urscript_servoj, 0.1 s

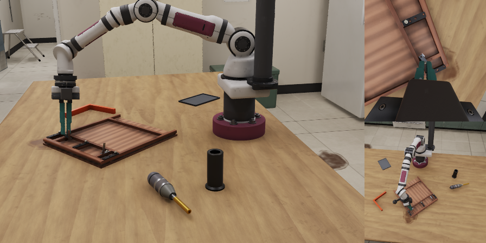R joints 8 64 57 -3 67 -137, 551 -17 796, 7 22 -97, 97 21 12, 5. Camera 360 1285 1254, -13 -94 -33, -99 14 -2
servoj([0.1327, 1.1234, 0.9936, -0.0436, 1.1731, -2.3890])
rq_move(239)

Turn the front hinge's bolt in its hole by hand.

servoj([0.1280, 1.1498, 0.9879, -0.0407, 1.1643, -2.4100])
rq_move(255)
